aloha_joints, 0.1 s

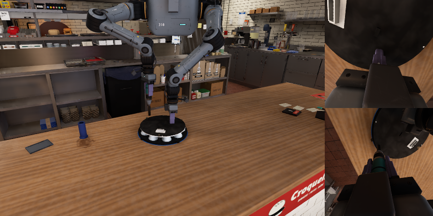R joints 79 32 -119 121 -64 -26 52, 296 -146 223, 1 0 -100, 84 55 1, 36. L joints 64 -1 -126 70 -49 -14 82, 358 -1 61, 0 0 -100, -99 -13 0, 0. Torso joints 619. Base. Camera 1440 -32 597, -92 -2 -38, -3 100 0
[1.111, -0.025, -2.207, 1.222, -0.850, -0.237, 1.436, 0.00, 1.381, 0.563, -2.080, 2.116, -1.109, -0.449, 0.910, 0.38, 0.619, 0.000, 0.000, 0.000]

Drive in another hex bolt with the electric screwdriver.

[1.103, -0.029, -2.211, 1.210, -0.841, -0.236, 1.430, 0.00, 1.384, 0.564, -2.080, 2.120, -1.113, -0.447, 0.913, 0.01, 0.618, 0.000, 0.000, 0.000]
